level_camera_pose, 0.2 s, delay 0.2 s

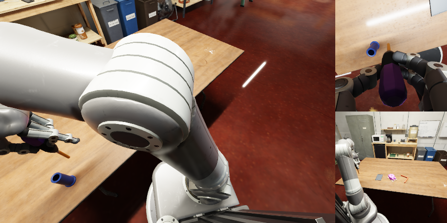R -397 414 157, 6 100 -4, 89 -4 45, 21, tips 0 -25 174, 30 11 175, 0 20 178, -30 95 176. Base. Camera 700, 0 82 57, 100 0 0
R401604289506600496589496545021t500500500i500500500m500500500r500500500 B500500500

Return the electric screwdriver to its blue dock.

R392604273506600496589497545006t500522491i500487494m500477490r500501500
